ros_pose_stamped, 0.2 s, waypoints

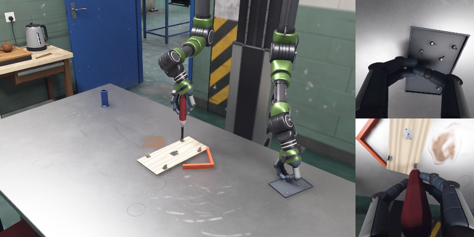R 376 -74 172, -1 0 -100, 26 -97 0, 19, tips 0 -18 145, 12 18 146, -12 17 146. L 301 415 6, -5 0 -100, 31 95 -1, 0, tips 0 5 127, 12 -4 129, -12 -4 129. Base. Camera 1408 800 836, -67 -59 -46, -67 75 2
right_pose: {position: {x: 0.3757, y: -0.0740, z: 0.1724}, orientation: {x: -0.992, y: -0.129, z: 0.003, w: 0.001}}
right_gripper: {position: 0.0188}
right_thumb: {thumb_x: 0.0000, thumb_y: -0.0183, thumb_z: 0.1448}
right_index: {index_x: 0.0115, index_y: 0.0180, index_z: 0.1459}
right_middle: {middle_x: -0.0115, middle_y: 0.0171, middle_z: 0.1455}
left_pose: {position: {x: 0.3011, y: 0.4153, z: 0.0062}, orientation: {x: -0.156, y: -0.987, z: 0.003, w: 0.024}}
left_gripper: {position: 0.0000}
left_thumb: {thumb_x: 0.0000, thumb_y: 0.0047, thumb_z: 0.1268}
left_index: {index_x: 0.0115, index_y: -0.0041, index_z: 0.1289}
left_middle: {middle_x: -0.0115, middle_y: -0.0042, middle_z: 0.1289}
base: {forward: 0.0000, left: 0.0000, turn_left: 0.000}

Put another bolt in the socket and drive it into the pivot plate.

right_pose: {position: {x: 0.3757, y: -0.0735, z: 0.1669}, orientation: {x: -0.992, y: -0.129, z: 0.002, w: 0.001}}
right_gripper: {position: 0.0045}
right_thumb: {thumb_x: 0.0000, thumb_y: 0.0000, thumb_z: 0.1376}
right_index: {index_x: 0.0115, index_y: 0.0009, index_z: 0.1398}
right_middle: {middle_x: -0.0115, middle_y: 0.0013, middle_z: 0.1387}
left_pose: {position: {x: 0.3094, y: 0.4230, z: 0.0020}, orientation: {x: -0.161, y: -0.987, z: -0.003, w: 0.026}}
left_thumb: {thumb_x: 0.0000, thumb_y: 0.0038, thumb_z: 0.1262}
left_index: {index_x: 0.0115, index_y: -0.0036, index_z: 0.1288}
left_middle: {middle_x: -0.0115, middle_y: -0.0021, middle_z: 0.1286}
base: {forward: -0.0001, left: -0.0003, turn_left: 0.000}
